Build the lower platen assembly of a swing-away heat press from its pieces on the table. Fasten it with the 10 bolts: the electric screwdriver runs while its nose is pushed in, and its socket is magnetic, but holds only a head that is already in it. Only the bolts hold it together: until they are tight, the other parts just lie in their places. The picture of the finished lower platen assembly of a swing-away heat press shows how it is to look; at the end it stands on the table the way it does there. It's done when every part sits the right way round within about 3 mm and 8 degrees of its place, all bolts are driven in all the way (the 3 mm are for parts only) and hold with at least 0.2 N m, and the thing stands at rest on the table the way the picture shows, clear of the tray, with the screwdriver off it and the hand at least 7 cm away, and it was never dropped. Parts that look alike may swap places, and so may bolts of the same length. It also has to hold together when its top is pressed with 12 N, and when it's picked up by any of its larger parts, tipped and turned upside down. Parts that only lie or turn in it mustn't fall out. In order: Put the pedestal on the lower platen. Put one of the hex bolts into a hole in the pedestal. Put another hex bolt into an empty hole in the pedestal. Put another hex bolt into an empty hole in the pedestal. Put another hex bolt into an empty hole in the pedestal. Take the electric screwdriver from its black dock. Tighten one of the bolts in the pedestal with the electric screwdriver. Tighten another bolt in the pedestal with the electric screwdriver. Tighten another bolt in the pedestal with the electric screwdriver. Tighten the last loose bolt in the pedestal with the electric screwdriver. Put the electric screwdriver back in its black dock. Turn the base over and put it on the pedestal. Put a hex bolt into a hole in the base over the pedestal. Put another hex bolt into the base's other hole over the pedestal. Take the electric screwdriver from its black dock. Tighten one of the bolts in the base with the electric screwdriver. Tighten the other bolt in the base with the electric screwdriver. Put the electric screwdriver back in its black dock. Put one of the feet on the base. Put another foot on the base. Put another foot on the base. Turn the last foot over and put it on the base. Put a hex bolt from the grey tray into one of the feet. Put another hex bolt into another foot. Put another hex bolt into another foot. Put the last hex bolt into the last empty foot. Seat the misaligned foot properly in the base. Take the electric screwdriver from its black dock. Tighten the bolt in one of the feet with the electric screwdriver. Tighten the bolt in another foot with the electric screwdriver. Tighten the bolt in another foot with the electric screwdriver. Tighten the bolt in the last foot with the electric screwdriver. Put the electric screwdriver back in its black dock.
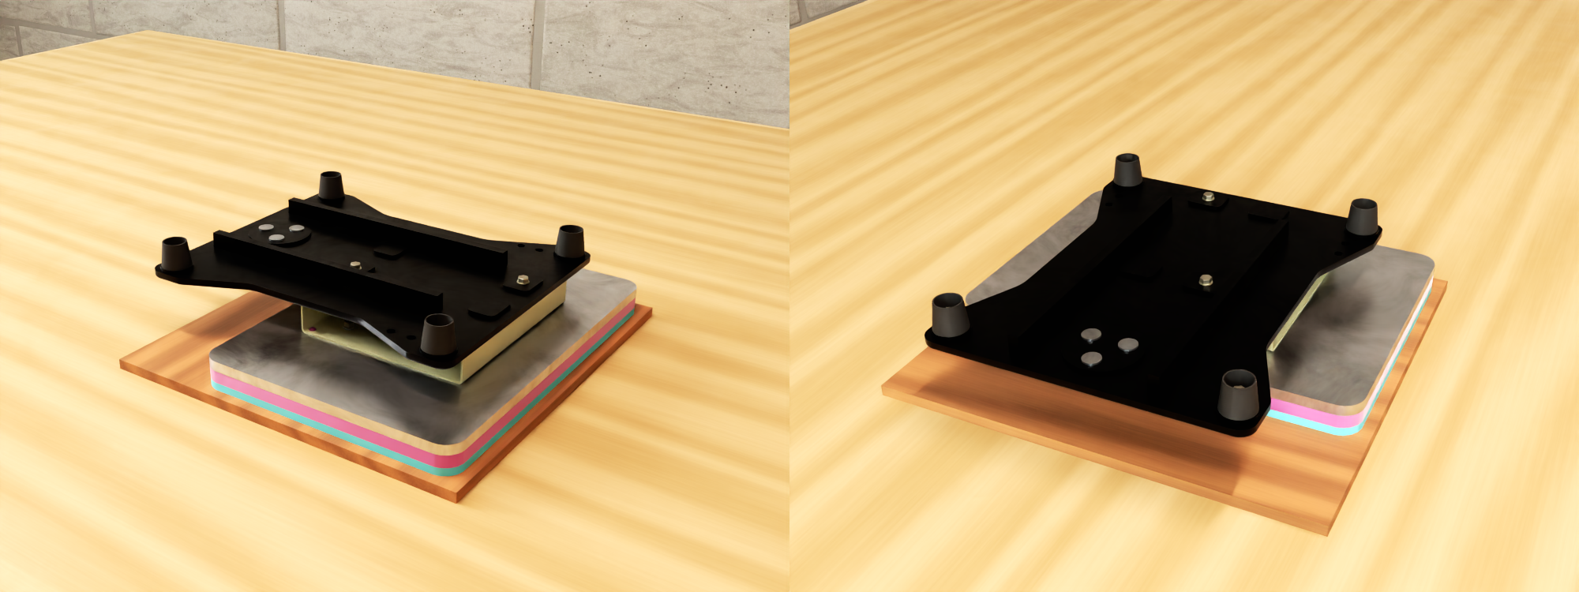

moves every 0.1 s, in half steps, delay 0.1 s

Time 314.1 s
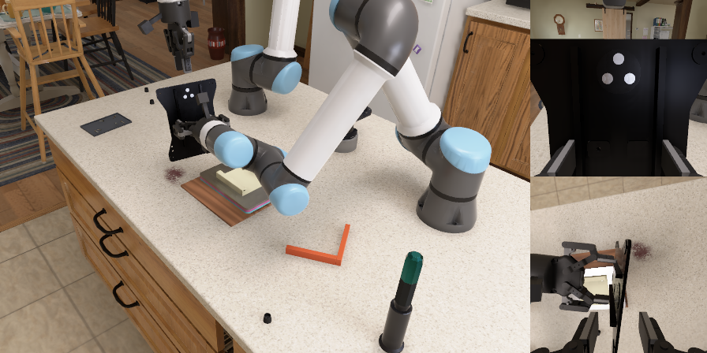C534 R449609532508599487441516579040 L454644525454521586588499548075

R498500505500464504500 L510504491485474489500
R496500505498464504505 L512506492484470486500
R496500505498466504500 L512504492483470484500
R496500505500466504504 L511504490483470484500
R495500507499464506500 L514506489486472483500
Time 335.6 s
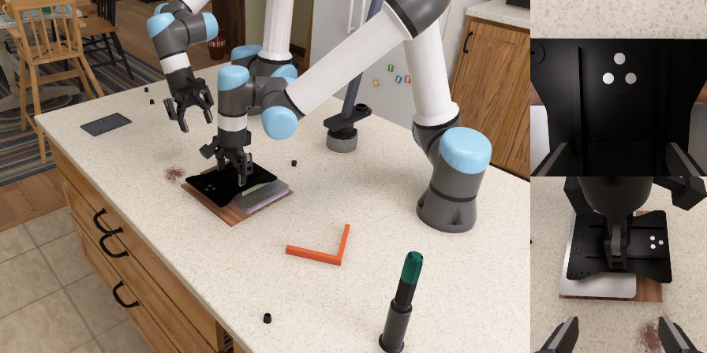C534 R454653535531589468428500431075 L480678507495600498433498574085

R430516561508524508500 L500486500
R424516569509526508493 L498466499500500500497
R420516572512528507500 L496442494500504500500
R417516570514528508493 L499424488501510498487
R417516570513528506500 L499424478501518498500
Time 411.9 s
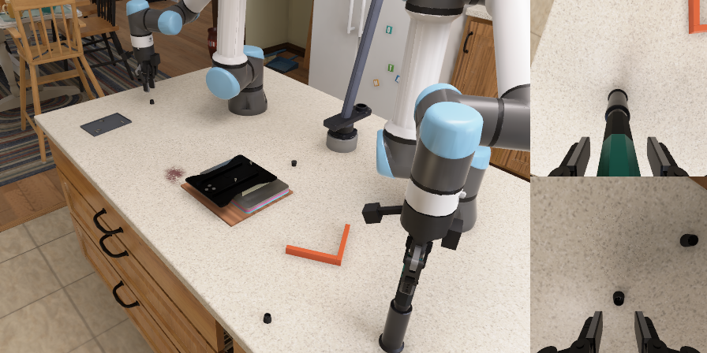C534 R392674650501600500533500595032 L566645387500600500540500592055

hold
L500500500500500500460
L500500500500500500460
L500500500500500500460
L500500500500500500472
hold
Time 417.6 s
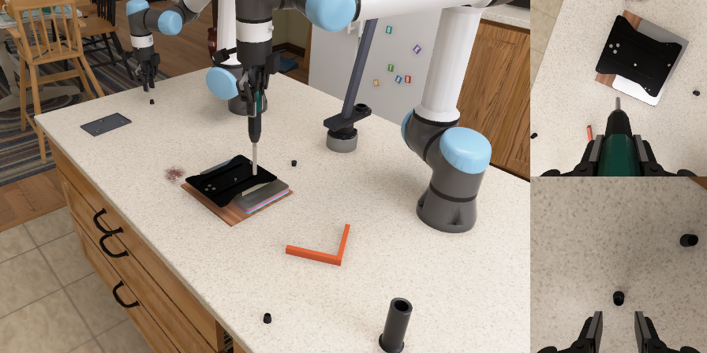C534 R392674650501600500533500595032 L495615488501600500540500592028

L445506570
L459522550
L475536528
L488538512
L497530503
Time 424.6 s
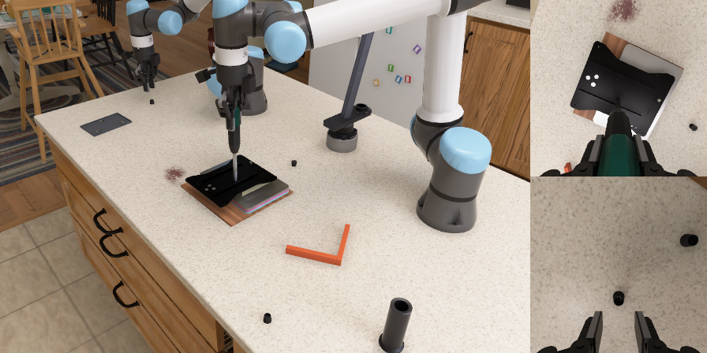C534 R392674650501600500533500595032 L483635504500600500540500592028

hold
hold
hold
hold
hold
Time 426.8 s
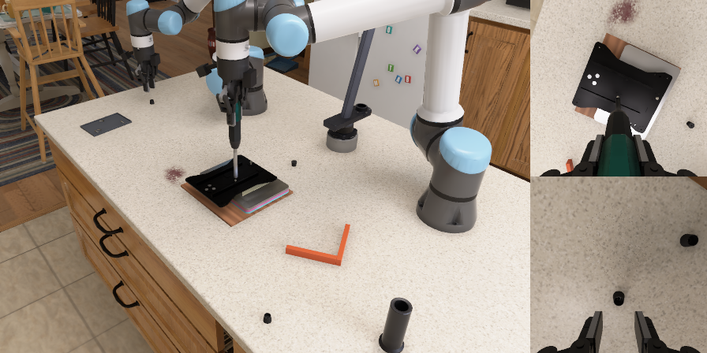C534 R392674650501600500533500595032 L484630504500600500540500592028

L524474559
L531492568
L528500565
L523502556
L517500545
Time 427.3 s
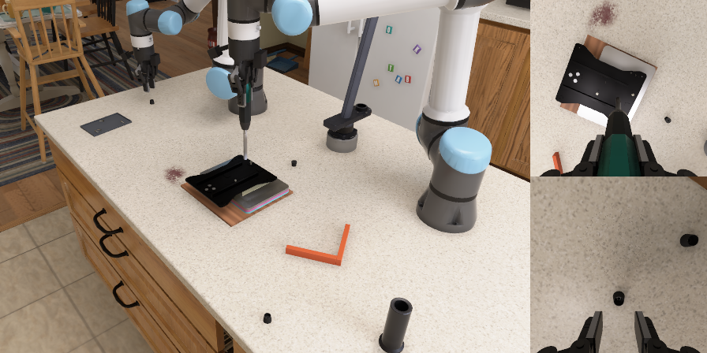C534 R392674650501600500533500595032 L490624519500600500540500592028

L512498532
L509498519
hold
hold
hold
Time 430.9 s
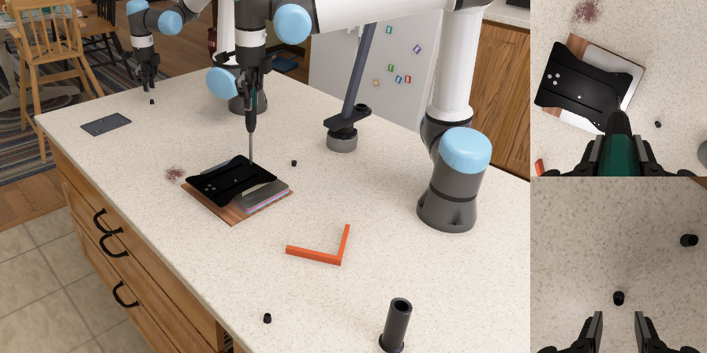C534 R392674650501600500533500595032 L493631526500600500540500592028

L500508500
L500506500
L501510498
L501510498
L500510500
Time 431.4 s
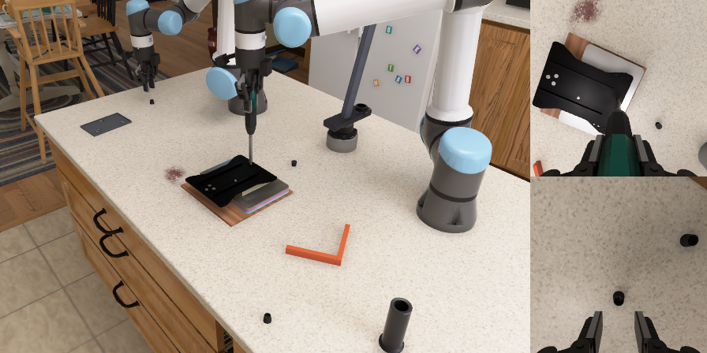C534 R392674650501600500533500595032 L493633526500600501540499592028

L499510502
L500508500
hold
L500508500
hold
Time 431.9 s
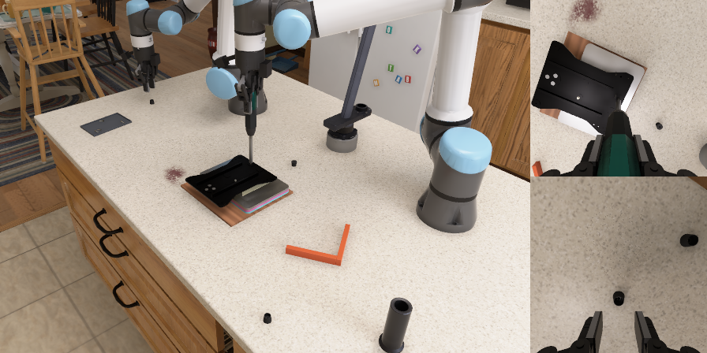C534 R392674650501600500533500595032 L493634526500600500540499592028

hold
hold
L502508501
hold
hold
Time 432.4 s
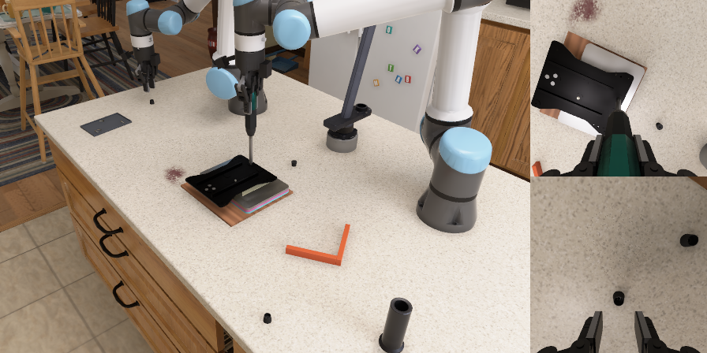C534 R392674650501600500533500595032 L493634526500600500540500592028

L500508500
hold
hold
hold
L500508500
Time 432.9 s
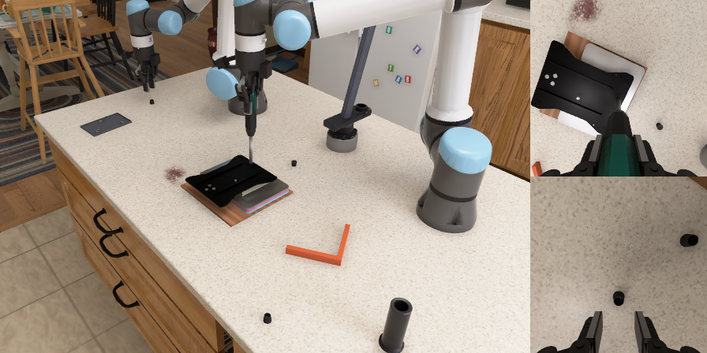C534 R392674650501600500533500595032 L493634526500600500540500592028

hold
hold
hold
L500508500
hold
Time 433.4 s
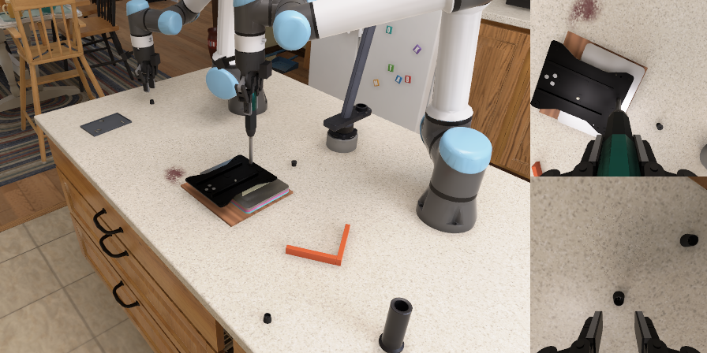C534 R392674650501600500533500595032 L493634526500600500540500592028

hold
hold
L500508500
hold
hold
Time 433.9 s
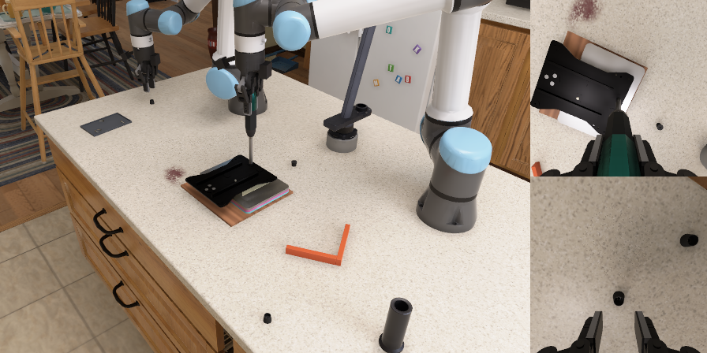C534 R392674650501600500533500595032 L493634526500600500540500592028

L502508501
hold
hold
L500508500
hold
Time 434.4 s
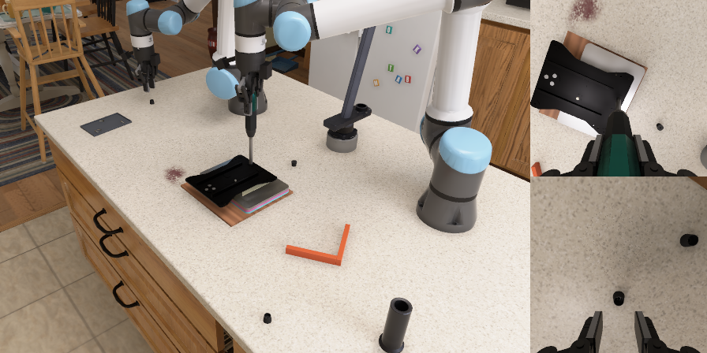C534 R392674650501600500533500595032 L493635526500600500540500592028

hold
L500508500
hold
hold
hold
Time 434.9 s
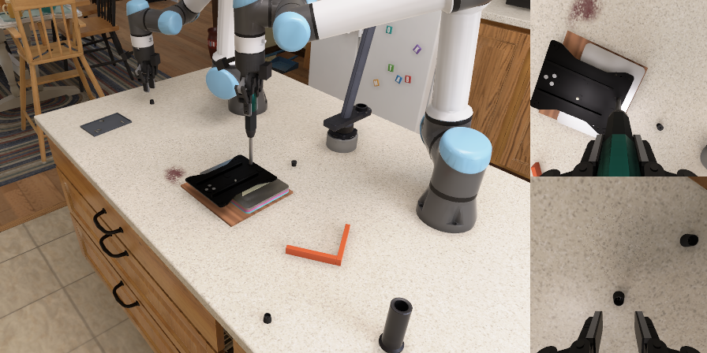C534 R392674650501600500533500595032 L493635526500600500540500592028

hold
hold
hold
hold
L502508501
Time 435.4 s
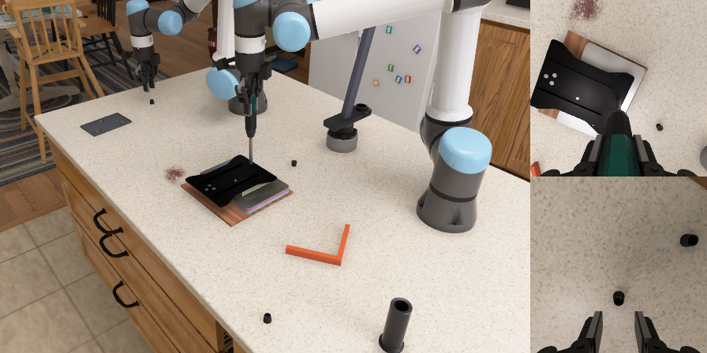C534 R392674650501600500533500595032 L493635526500600500539500592028

hold
hold
L500502500
L501488498
L501470498
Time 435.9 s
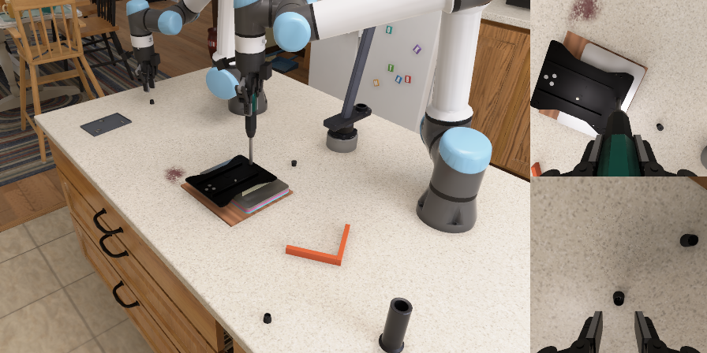C534 R392674650501600500533500595032 L493635526500600500540500592028

L500444500
L500422500
L503404497
L511410481
L527436449
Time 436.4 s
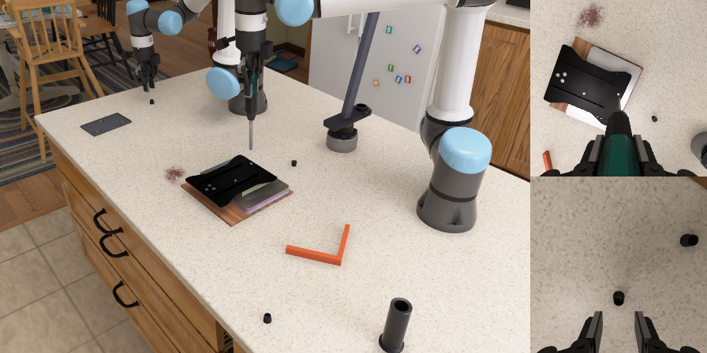C534 R392674650501600500533500595032 L493619526500600500540500592028

L544468421
L552488407
L552498403
L551500404
L551498404
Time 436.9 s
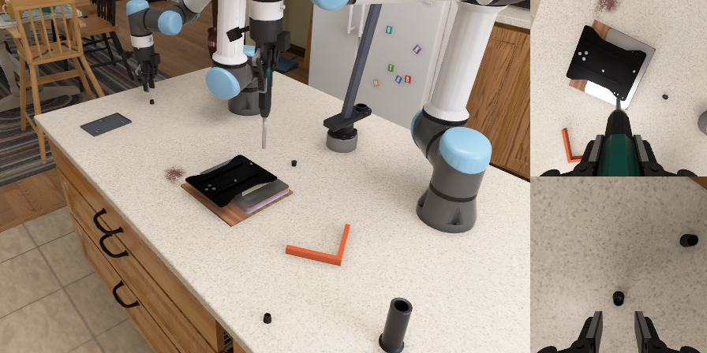C534 R392674650501600500533500595032 L504610505500600501540499592028

L550500406
L547500407
L548498405
L550496406
L548498405
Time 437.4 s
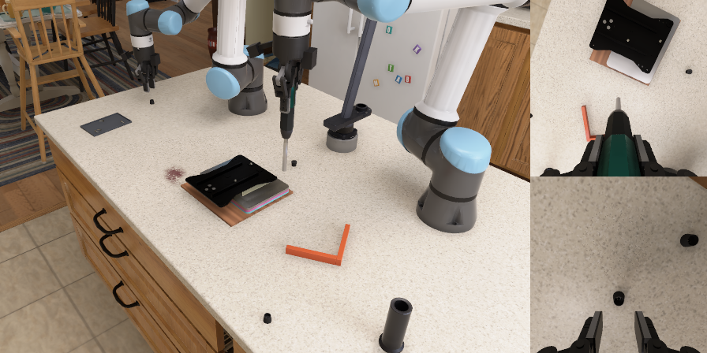C534 R392674650501600500533500595032 L517611479500600501540499592028

L548500405
L550498406
L553496405
L553498403
L554498408
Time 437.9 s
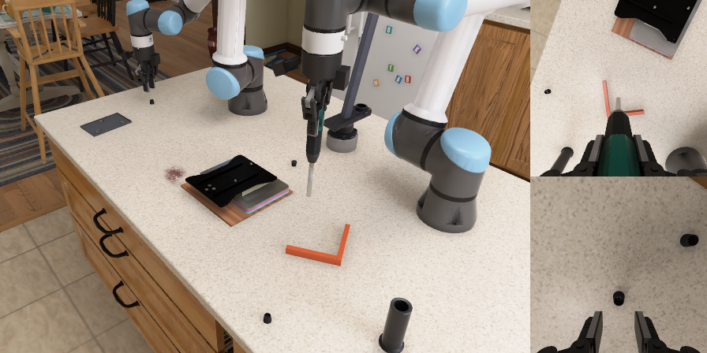C534 R392674650501600500533500595032 L530610453499600501540499592028

L554500408
L550500411
L548500410
L549500408
L552498407
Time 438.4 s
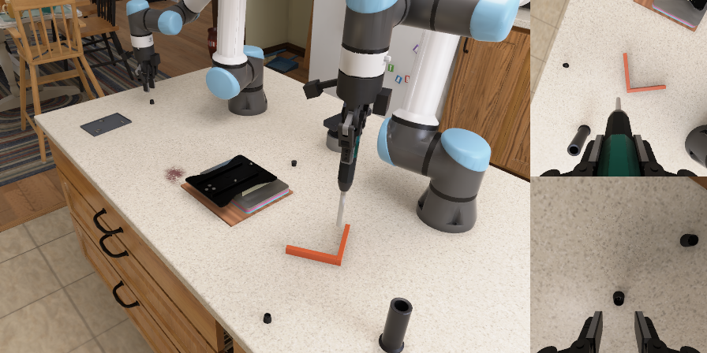C534 R392674650501600500533500595032 L544611429499600501540499592028

L551496409
L553498405
L553500403
L550496402
L545504408
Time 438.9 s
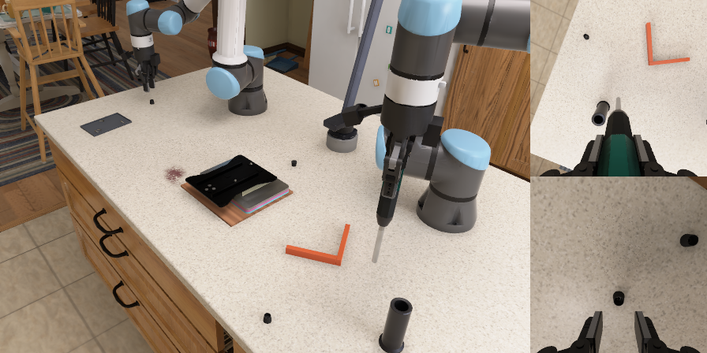C534 R392674650501600500533500595032 L557610403499600501540499592028

L533526429
L522546455
L509560480
L502566496
L499568502
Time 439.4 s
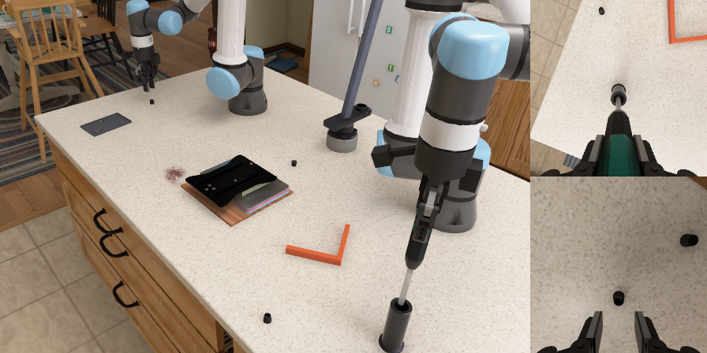C534 R392674650501600500533500595032 L565619386500600501540499592028

L499566502
L500558500
L502550501
L502544501
L500538500
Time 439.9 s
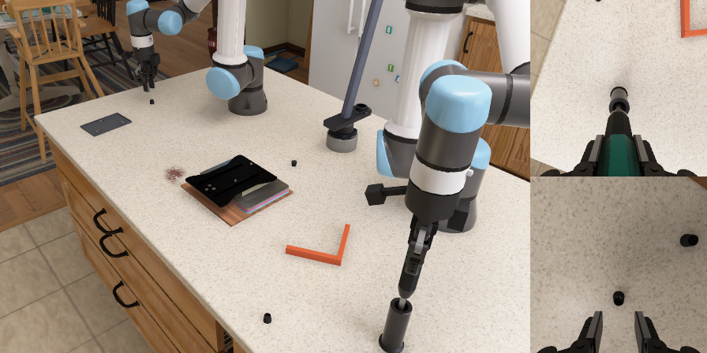C534 R392674650501600500533500595032 L566636386500600501540499592028

L500530500
L502520501
L502514501
L500508500
L500502500
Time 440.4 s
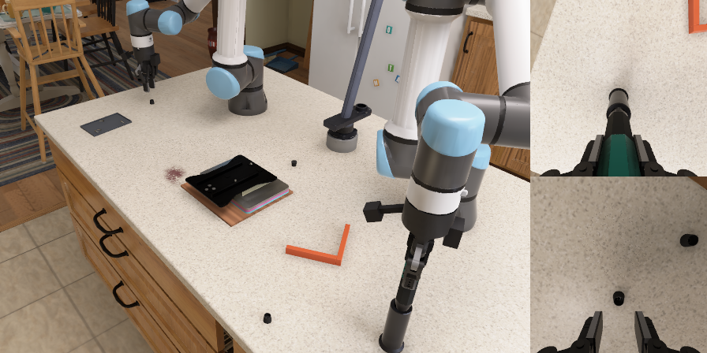C534 R392674650501600500533500595032 L566644386500600500540500592028

hold
hold
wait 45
L500498500498500499526
R500512500 L500500500
R498532499
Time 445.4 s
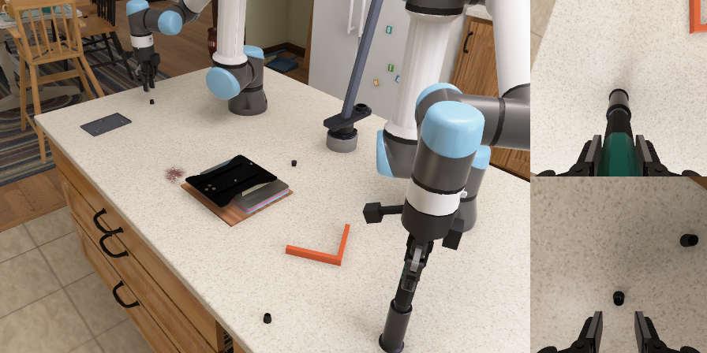C534 R392674650500600500533500595032 L566644386500600500540500592049

R498544499
R500546500
R500538500 L500492500
R500528500 L500476500
R500518500 L500460500
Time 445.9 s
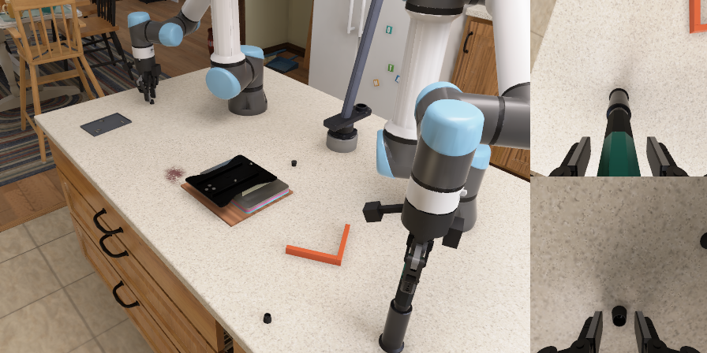C534 R392685650501600500533500595032 L566643386500600500540500592055

R500512500 L500446500
L500440500
R500502500 L501438498
L496436500
L488436501503500499496
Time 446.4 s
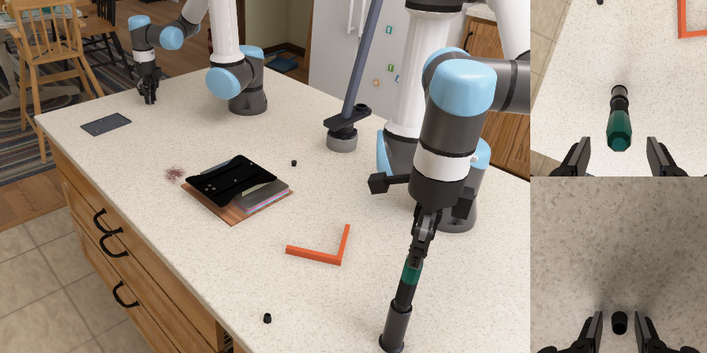C534 R392687650501600500533500595032 L566628386500600499540501592055

L467468505
L441518511
L426554515
L424562514500500500494
L422564514
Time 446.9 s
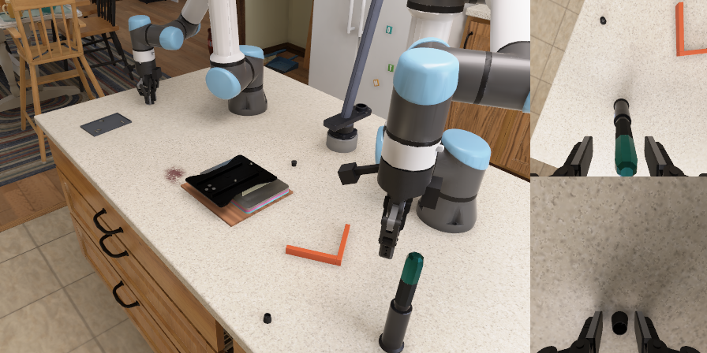C534 R392687650501600500533500595032 L552629389501600500540499592044

L422562514499500502497
L421562516
L423562516499500502496
L423564516
L422564514499500502497
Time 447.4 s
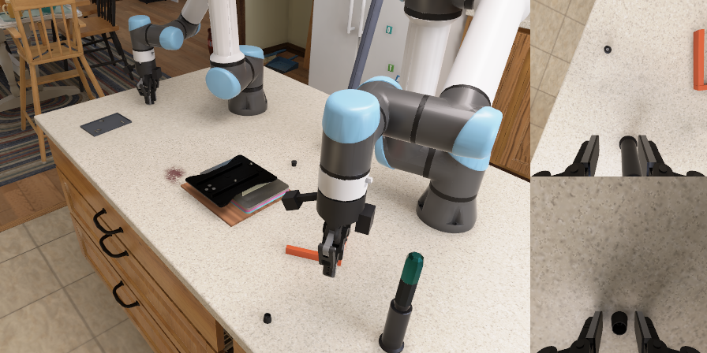C534 R392687650501600500533499595032 L531645394501600500540499592038

L424562514
L424564514499500502497
L426560513
L431558513
L448554510
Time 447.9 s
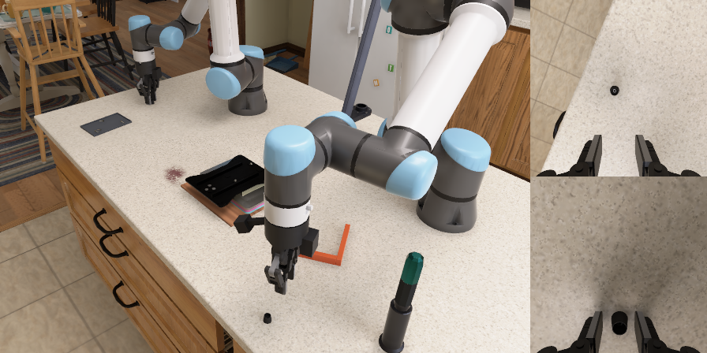C534 R392687650501600500533499595032 L511662398501600500540499592033

L467554505
L483548504
L495538502499500502503
L500522500
hold
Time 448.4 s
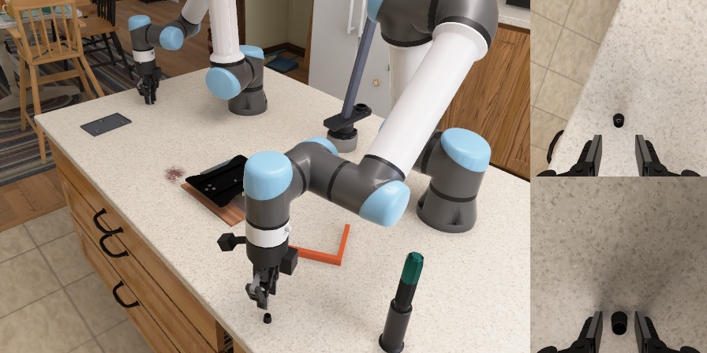C534 R392687650501600500533500595032 L505674399501600500540499592036

L500502500499500502496
L500500500
hold
hold
hold
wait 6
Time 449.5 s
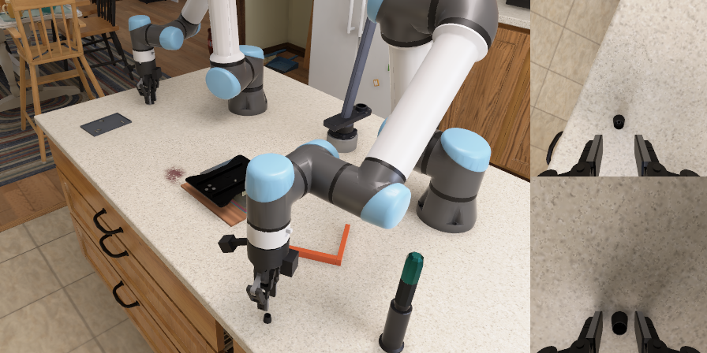C534 R392687650501600500533500595032 L505674399500600500540500592032

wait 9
R500500500500500500484 L500504500
L500522500
R500500500500500500485 L499540502
R500502500500500500493 L497548501
L498542499
L500532500
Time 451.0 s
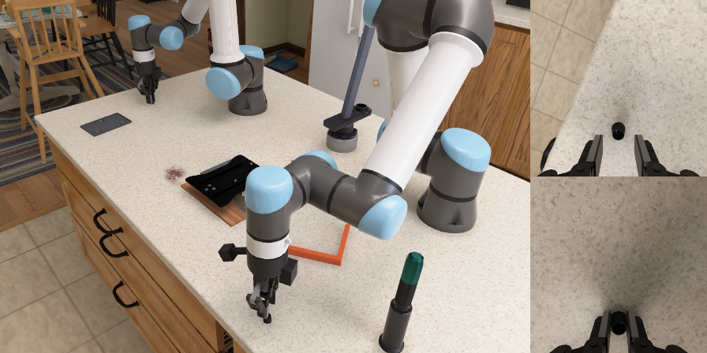C534 R392687650501600500533499595015 L505681399500600500540500592032

L500522500
L500514500
R500496500 L500510500
R500478500
R500456500
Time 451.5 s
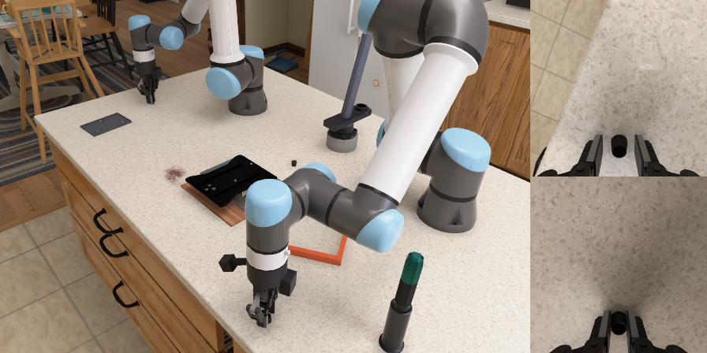C534 R392687650501600500533499595015 L505687399500600500540500592032

R503432497
R510420487
R530426463
R550446441
R561472426
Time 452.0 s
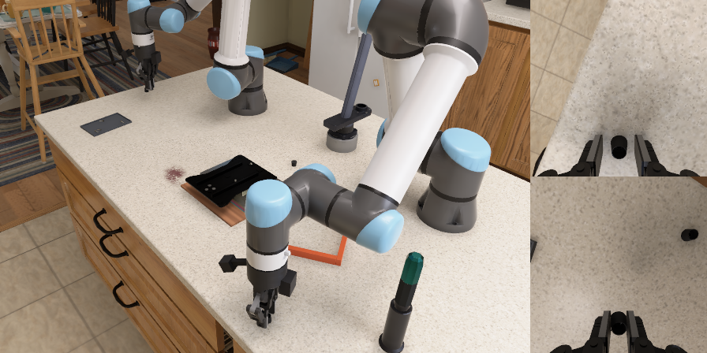C534 R395670646500600500533500595015 L505687399500600500540500592032

R568492421
R569500419
R569500417
R570500415
R570500415
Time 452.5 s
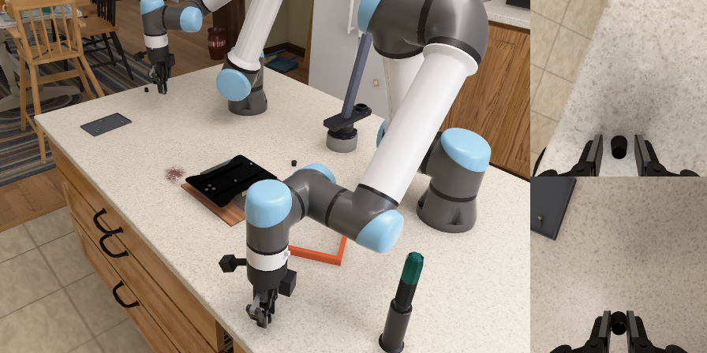C534 R412666625500600501533499595015 L505687399500600500540500592032

R569500417
R569500417
R570500415
R570500415
R569500417
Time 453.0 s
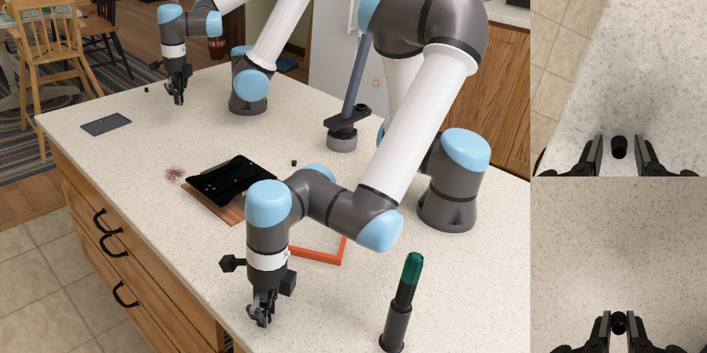C534 R431666602500600502533498595015 L505687399500600500540500592032

R569500417
R570500415
R570500415
R569502417
R569502417
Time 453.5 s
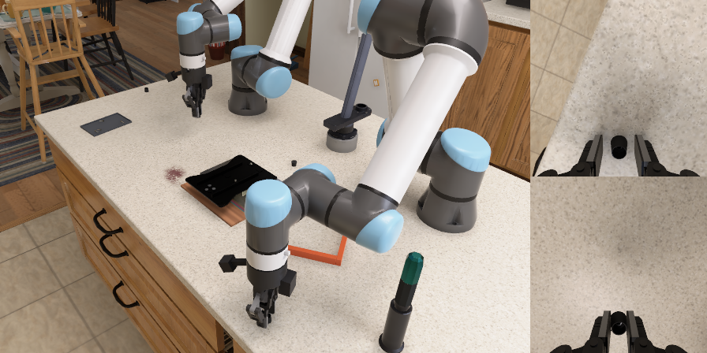C534 R449666580499600502533498595015 L505687399500600500540500592032

R569500417
R570500415
R570502415
R570502415
R569500419
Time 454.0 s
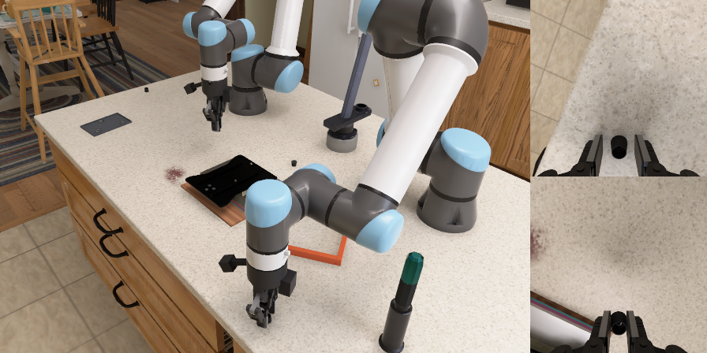C534 R467666557499600502533498595015 L505687399500600500540500592032

R564502423
R554506432
R543514447
R527524468
R511532485
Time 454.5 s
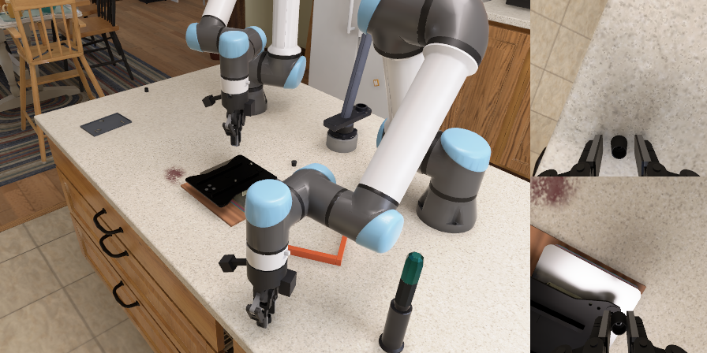C534 R482667538499600502533499595015 L505687399500600500540500592032

R505532493
R501526498
R500514500
hold
hold
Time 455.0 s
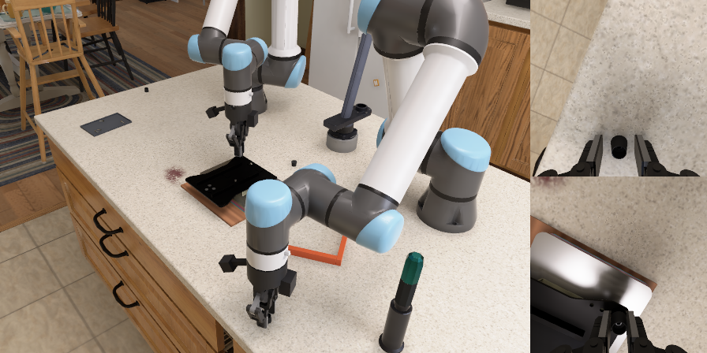C534 R484674537500600501533499595015 L505687399500600500540500592032

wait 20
R498502499
hold
R497504501
hold
R500502500
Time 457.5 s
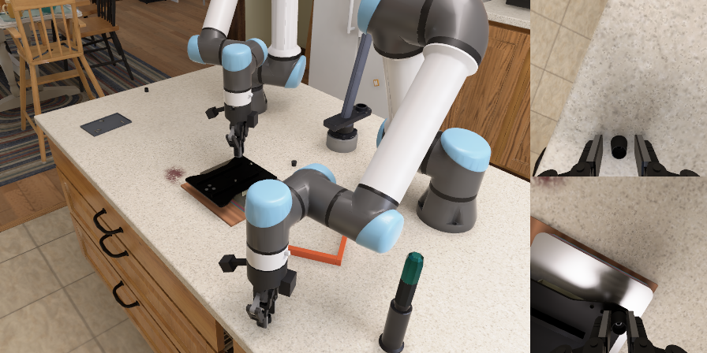C534 R483675537500600501533499595015 L505687399500600500540500592032

hold
R500502500
hold
hold
hold
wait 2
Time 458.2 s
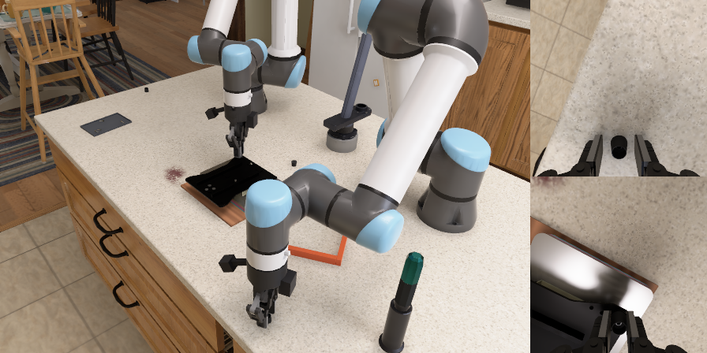C534 R483675537500600501533499595015 L505687399500600500540500592032

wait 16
R500502500500500500514 L500500500500500500485
R500502500500500500513
hold
hold
L500502500500500500495
hold
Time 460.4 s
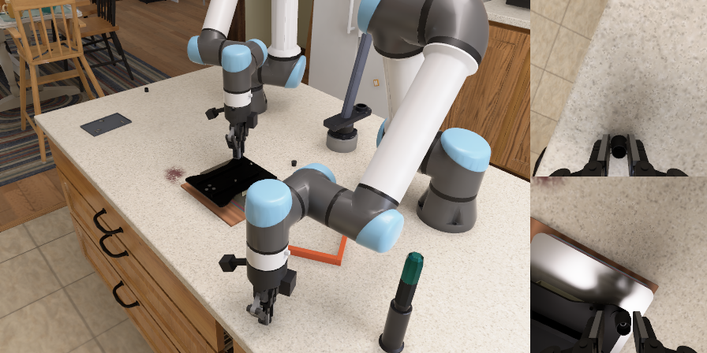C534 R483675536500600501533499595028 L505687399500600500540500592017

R500498500 L500500500500500500494
R500484500
R499464502
R488452517
R475450537
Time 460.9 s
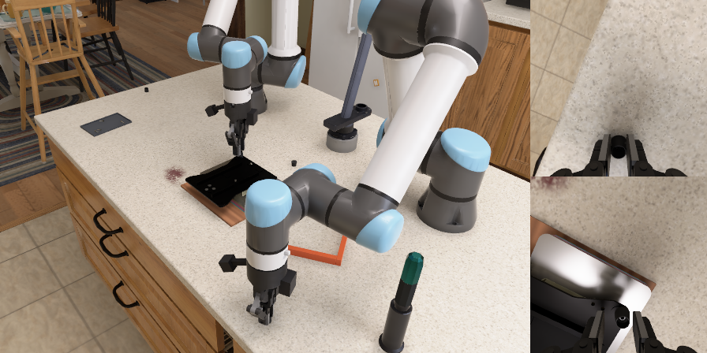C534 R483671537500600501533499595028 L505687399500600500540500592015

R456462559 L500486500
R443482575 L503466499
R437498584 L499440502
R436504586 L499424508
R434506587 L488424532
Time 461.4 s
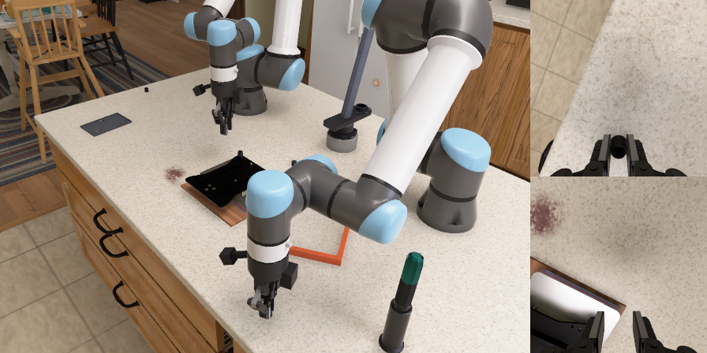C534 R472664553501600500533500595028 L505680399500600500540500592015

R434506587 L474438559
R435506587 L466462581
R437504588503500503504 L467484590
R435504587 L464496596
R434504587502500501500 L461498599
